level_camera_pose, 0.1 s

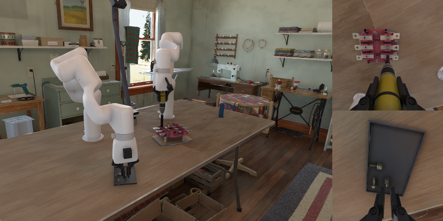R -153 536 904, 3 100 -7, 93 0 36, 12. L -10 324 1410, 0 100 1, -91 0 -41, 35. Camera 1345, 1 28 96, 100 -3 0
R462634476503600493593500536012 L498581602500600501409500459035

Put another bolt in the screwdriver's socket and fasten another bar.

R462636476503600493593500537012 L493576604500600502409501459020
